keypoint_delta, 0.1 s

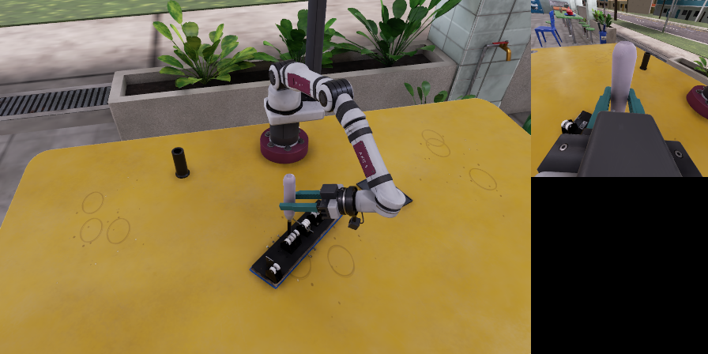R 39 691 659, -89 32 33, 35 0 94, 29. Camera 860, -2 68 73, 100 2 0

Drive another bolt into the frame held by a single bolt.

R499462500511500527491500472
